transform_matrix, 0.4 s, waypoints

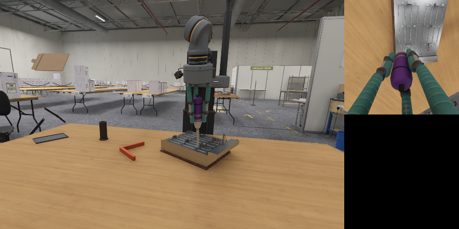R 671 12 957, -19 4 -98, -96 -21 18, 36. Base. Camera 1294 29 1086, -97 -18 -19, -19 98 2
matrix: 0.198 -0.961 -0.193 0.671 -0.977 -0.210 0.042 0.012 -0.081 0.180 -0.980 0.957; gripper: 0.036
base: 0.000 0.000 0.000

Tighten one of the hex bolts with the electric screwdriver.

matrix: 0.203 -0.976 -0.076 0.653 -0.979 -0.205 0.015 0.017 -0.030 0.071 -0.997 0.959; gripper: 0.000
